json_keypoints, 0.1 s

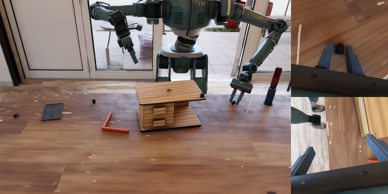R 400 -305 277, -6 37 -93, 98 18 0, 110. L 405 253 17, 52 -42 -74, -63 -77 0, 27. Base. Camera 1563 -218 753, -85 -2 -53, -3 100 0
{"right": {"points": [407.0, -348.6, 388.3, 335.5, -316.3, 276.6, 463.5, -293.3, 277.1]}, "left": {"points": [342.2, 303.8, 106.4, 389.6, 234.6, 17.4, 419.6, 271.2, 17.5]}, "base": [0.0, 0.0, 0.000]}

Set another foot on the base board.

{"left": {"points": [348.3, 299.6, 114.7, 390.6, 234.2, 20.4, 420.7, 270.8, 20.4]}, "base": [0.2, 0.0, 0.000]}
